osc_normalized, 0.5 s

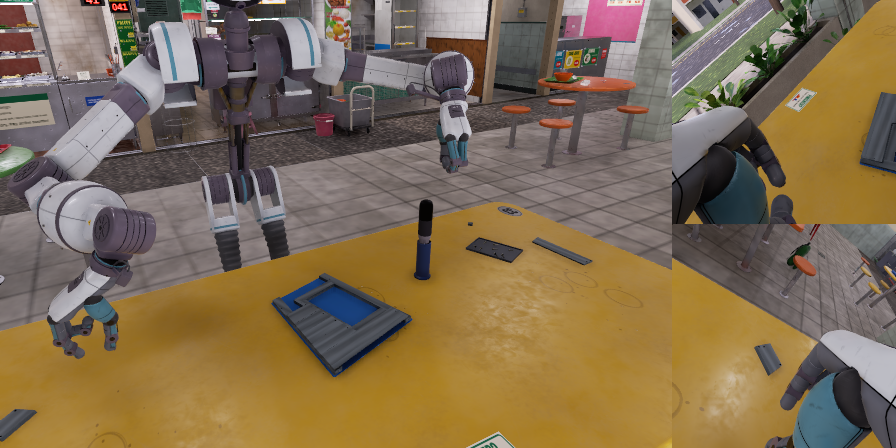R 673 -499 883, -5 7 -100, -16 -99 -6, 20, tips 21 30 153, 23 86 155, 9 55 93. L 644 360 1090, 0 1 -100, -94 34 1, 2, tips 24 -42 134, 26 -75 136, 9 -54 92. Base. Camera 1529 -368 1458, -83 38 -42, 43 90 -3

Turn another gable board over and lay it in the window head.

[0.030, -0.594, -0.042, -0.057, -0.029, -0.506, 0.67, 0.000, 0.000, 0.000, 0.000, 0.000, 0.000, 0.000, 0.000, 0.000, 0.000, 0.000, 0.000, 0.000, 0.000, 0.000, 0.95, 0.000, 0.000, 0.000, 0.000, 0.000, 0.000, 0.000, 0.000, 0.000, 0.000, 0.000, 0.000]
